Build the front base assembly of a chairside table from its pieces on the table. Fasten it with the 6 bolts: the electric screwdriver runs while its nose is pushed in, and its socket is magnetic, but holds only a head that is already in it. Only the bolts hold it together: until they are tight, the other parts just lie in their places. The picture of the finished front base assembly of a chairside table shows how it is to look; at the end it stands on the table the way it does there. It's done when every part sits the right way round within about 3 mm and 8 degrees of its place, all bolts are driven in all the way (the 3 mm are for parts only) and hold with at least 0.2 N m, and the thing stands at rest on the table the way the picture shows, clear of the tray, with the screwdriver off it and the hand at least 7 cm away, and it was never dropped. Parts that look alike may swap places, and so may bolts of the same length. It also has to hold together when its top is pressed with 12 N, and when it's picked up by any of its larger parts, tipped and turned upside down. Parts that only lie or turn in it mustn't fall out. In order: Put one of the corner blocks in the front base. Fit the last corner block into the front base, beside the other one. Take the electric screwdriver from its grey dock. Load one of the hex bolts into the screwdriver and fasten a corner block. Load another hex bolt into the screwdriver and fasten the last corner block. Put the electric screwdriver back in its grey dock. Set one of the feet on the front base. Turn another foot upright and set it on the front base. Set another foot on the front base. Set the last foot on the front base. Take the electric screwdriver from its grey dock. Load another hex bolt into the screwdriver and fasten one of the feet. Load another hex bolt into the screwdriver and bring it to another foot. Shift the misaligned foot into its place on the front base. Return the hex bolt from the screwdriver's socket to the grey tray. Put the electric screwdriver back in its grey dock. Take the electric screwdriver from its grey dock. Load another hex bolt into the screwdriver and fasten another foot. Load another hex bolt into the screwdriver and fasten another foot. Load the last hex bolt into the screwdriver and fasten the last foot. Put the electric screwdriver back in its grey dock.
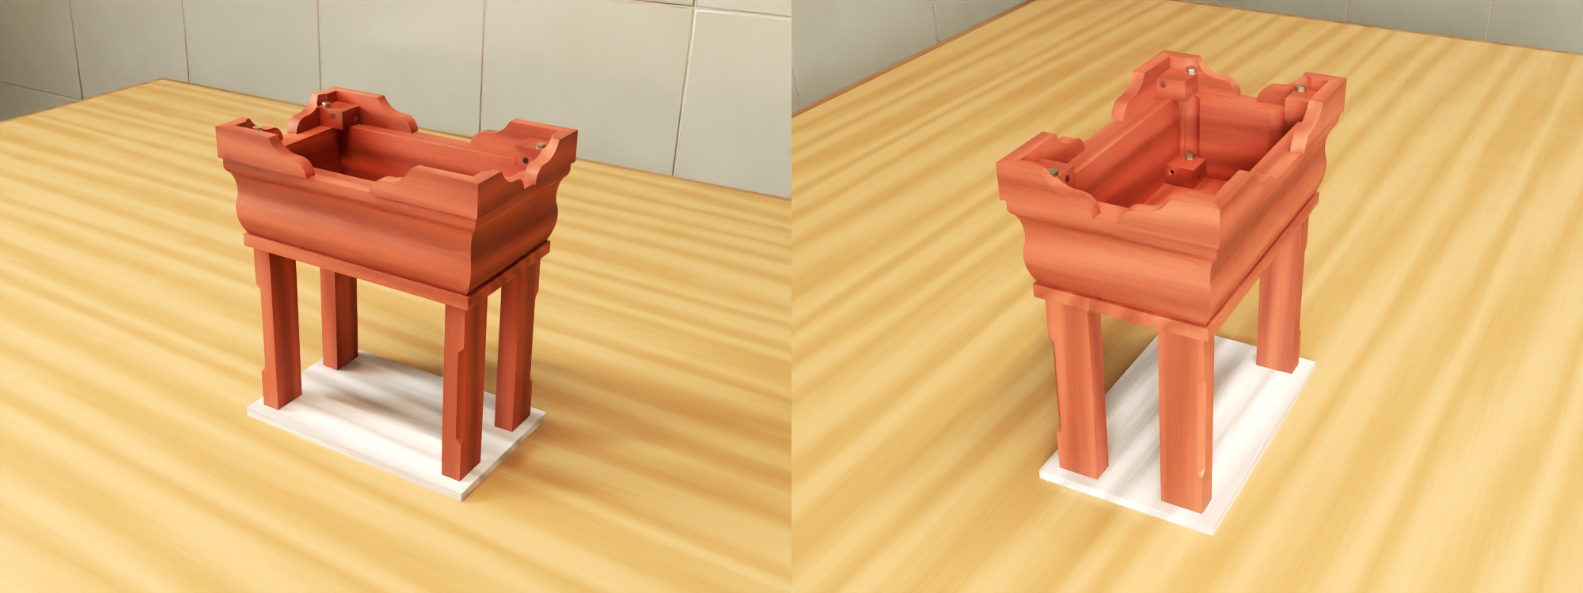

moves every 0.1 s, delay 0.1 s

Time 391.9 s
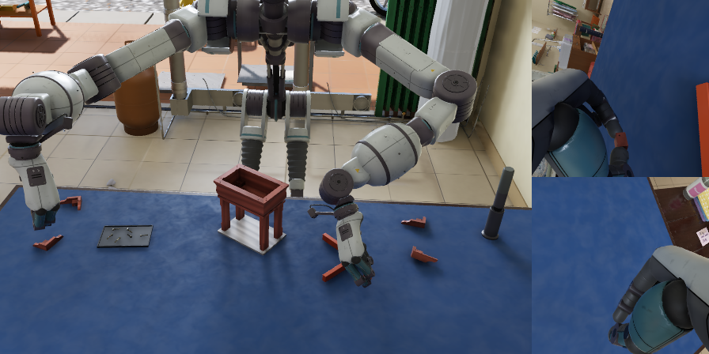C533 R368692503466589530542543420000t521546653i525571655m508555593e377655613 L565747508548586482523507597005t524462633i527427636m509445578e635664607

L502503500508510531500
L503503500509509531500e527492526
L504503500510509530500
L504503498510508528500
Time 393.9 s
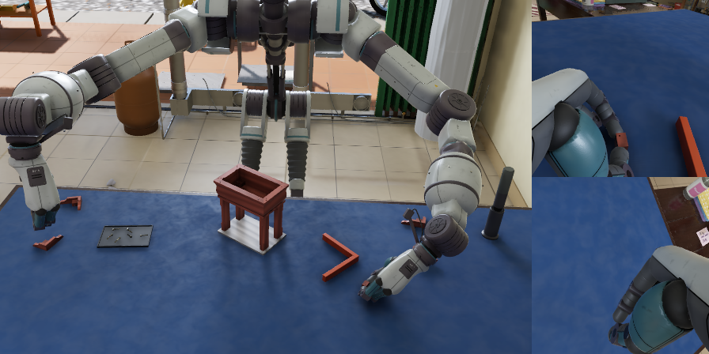C533 R368692502466589530542543420000t521546653i525571655m508555593e377655613 L562758509448579533551498586005t524462633i527427635m509445578e636685617

L500501500
L500503500
L500504500501500500500
L500504500
hold
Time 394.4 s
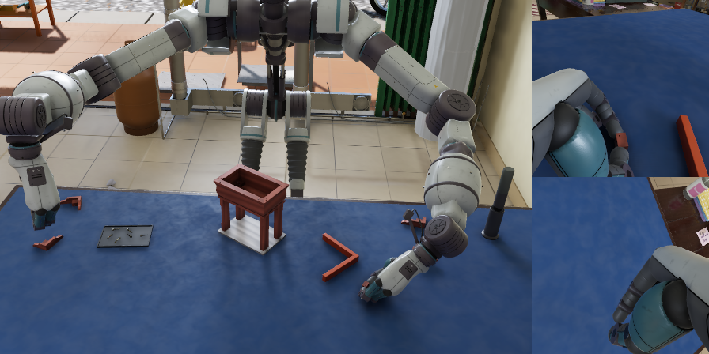C533 R368692502466589530542543420000t521546653i525571655m508555593e377655613 L563759509448579533551497586005t524462633i527427635m509445578e635686616

L500502501
L500502500
L500503500
L500504500
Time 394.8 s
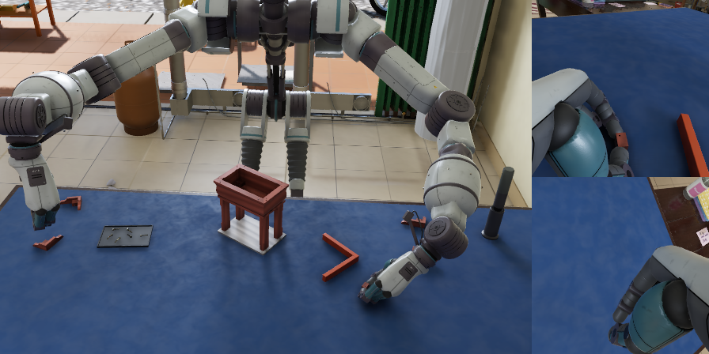C533 R368692503466589530542543420000t521546653i525571655m508555593e377655613 L562760509448579533551497586005t524462633i527427635m509445578e635686616

L500500500
hold
hold
hold
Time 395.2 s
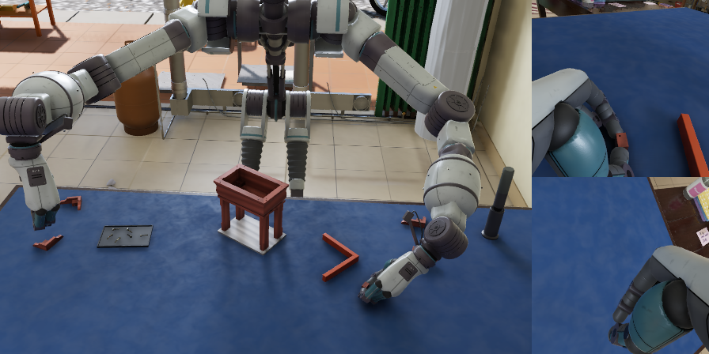C533 R368692502466589530542543420000t521546653i525571655m508555593e377655613 L562760509448579533551497586005t524462633i527428635m509445578e635686616

hold
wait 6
Lt500496498i500504498
Lt500498499i500501499
Lt500501500i500499500
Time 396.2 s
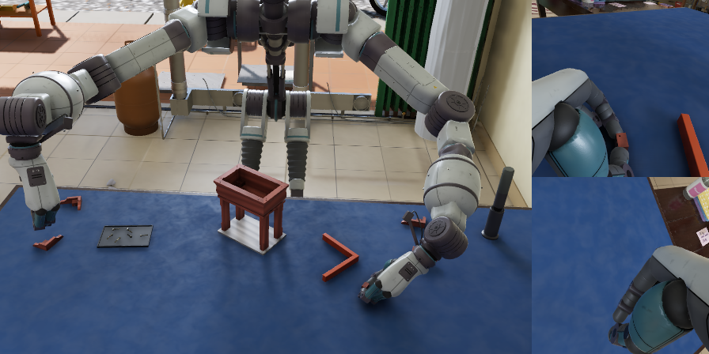C533 R368692502466589530542543420000t521546653i525571655m508555593e377655613 L562760509448579533551497586005t524462633i527428635m509445578e635686616

hold
Lt500501500i500499500
Lt500501500i500499500
Lt500503500i500497500
Lt500507501i499492500m500501504
Lt500508501i498490500m500501508
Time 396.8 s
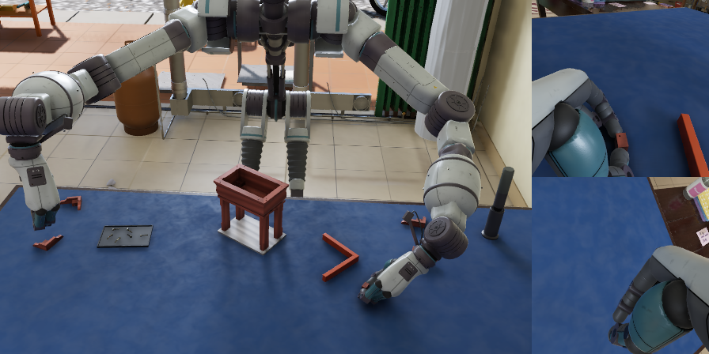C533 R368692502466589530542543420000t521546653i525571655m508555593e377655613 L562760509448579533551497586010t524465633i527424635m509445579e635686616

Lt500504500m500502509
Li499496500m500500508
Lt500498499i500498500m500500506
Li500498500m500499504
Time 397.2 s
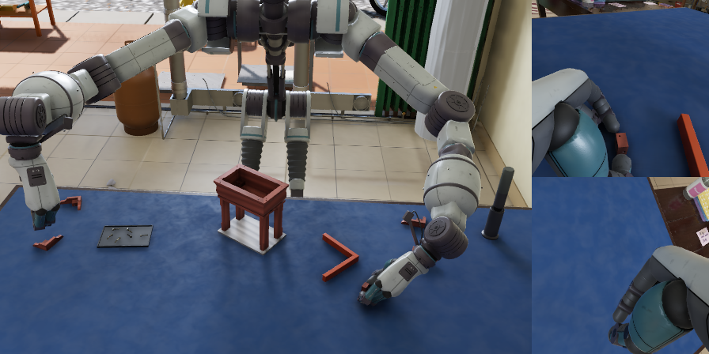C533 R368692502466589530542543420000t521546653i525571655m508555593e377655613 L562760509448579533551497586019t524470633i525416635m509446589e635686616

Lt500499500
Lm500500501
Lm500500501
Li500501500
L502495499
L504489498
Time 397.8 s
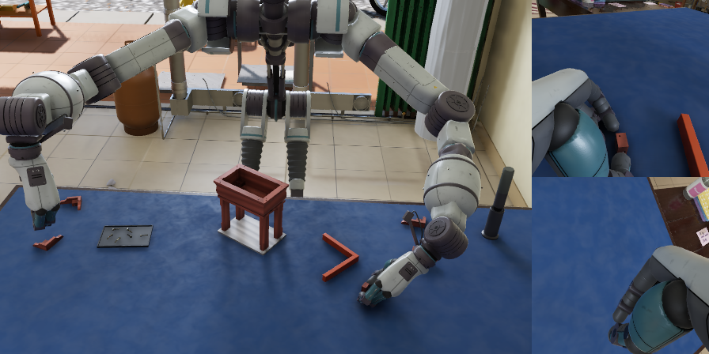C533 R368692502466589530542543420000t521546653i525571655m508555593e377655613 L563759509448579533551497586018t524469633i525415635m508446593e635686616

L509486495
L512489493
L514492492
L512494492
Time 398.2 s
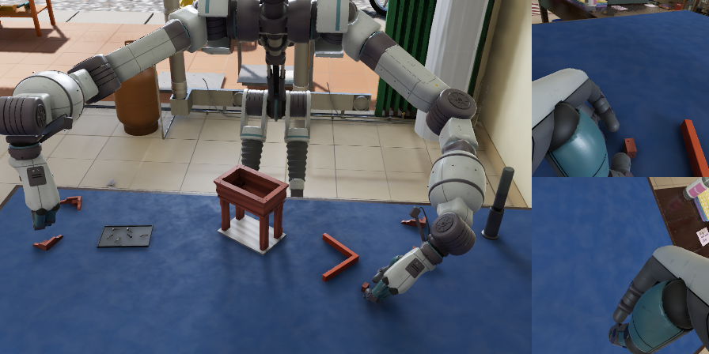C533 R368692503466589530542543420000t521546653i525571655m508555593e377655613 L567755507448579533551497586018t524469633i526415635m508446593e636684616

L508497495
hold
hold
hold
L500500500
